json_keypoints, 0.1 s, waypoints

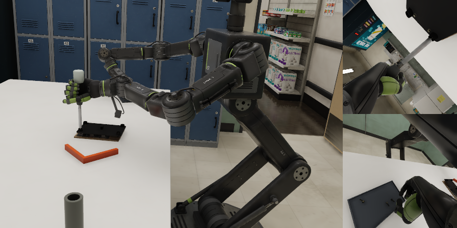R 410 -443 41, -13 -11 -99, -65 76 0, 0, tips 17 36 106, 19 58 108, 6 44 74, -10 40 66, -22 39 59. L 672 78 164, 86 51 -5, -50 85 13, 0, tips 35 -65 102, 20 -38 68, 6 -37 68, -9 -32 64, -22 -30 62. Base. Camera 553 1269 507, -22 -92 -31, -98 21 7
{"right": {"points": [425.9, -430.1, 158.8, 416.8, -450.7, 40.5, 403.6, -435.1, 40.6], "thumb": [17.4, 35.6, 106.3], "index": [18.6, 58.4, 107.6], "middle": [6.4, 43.5, 74.4], "ring": [-9.6, 39.9, 66.2], "little": [-21.5, 38.8, 59.3]}, "left": {"points": [569.2, 16.2, 170.4, 667.0, 86.3, 165.5, 677.1, 69.2, 162.9], "thumb": [34.9, -65.3, 101.9], "index": [20.0, -38.3, 68.0], "middle": [5.6, -36.7, 68.0], "ring": [-9.1, -31.7, 64.3], "little": [-21.6, -30.1, 62.3]}, "base": [0.0, 0.0, 0.000]}

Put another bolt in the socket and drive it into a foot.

{"right": {"points": [426.4, -430.0, 158.6, 417.3, -450.7, 40.3, 403.9, -434.9, 40.3], "thumb": [17.5, 36.2, 106.4], "index": [18.5, 57.8, 107.6], "middle": [6.2, 43.6, 73.8], "ring": [-9.6, 40.0, 66.3], "little": [-21.3, 39.6, 59.1]}, "left": {"points": [567.8, 16.0, 171.3, 665.7, 85.9, 165.5, 675.7, 68.8, 162.9], "thumb": [33.3, -69.4, 99.8], "index": [21.2, -46.1, 55.9], "middle": [4.6, -42.7, 57.0], "ring": [-10.4, -42.5, 51.5], "little": [-21.9, -41.0, 48.6]}, "base": [0.1, 0.0, -0.001]}
